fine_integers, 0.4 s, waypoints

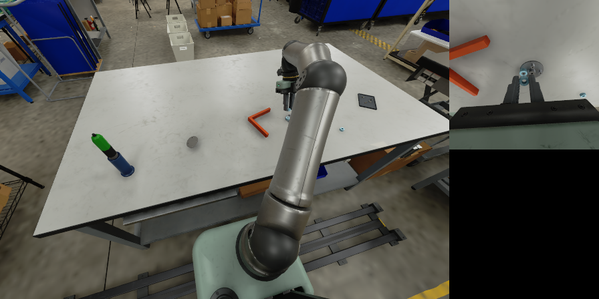R 525 -307 55, -40 -3 -92, 8 -100 0, 17. Base. Camera 5 131 548, 58 -15 -80, -25 -97 0
52508,-30747,5476,30606,1231,-6332,1672,0,0,0

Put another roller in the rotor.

53160,-32351,2922,30612,74,-6936,0,2,1,0
